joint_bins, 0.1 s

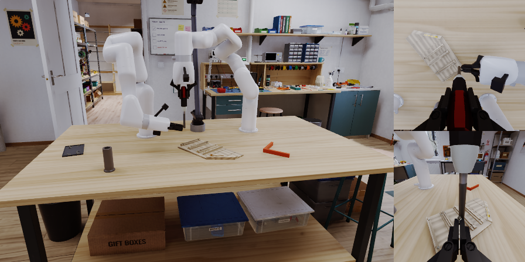R joints 113 -12 -126 154 70 74 -159, 351 -165 890, 0 98 -22, 100 0 1, 2. L joints -68 -32 106 86 31 85 38, 356 -134 1061, 0 0 -100, 0 -100 0, 28. Camera 1562 -283 1245, -94 17 -30, 17 98 0

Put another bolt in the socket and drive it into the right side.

130 111 122 122 122 123 125 0 127 127 129 128 129 127 128 0
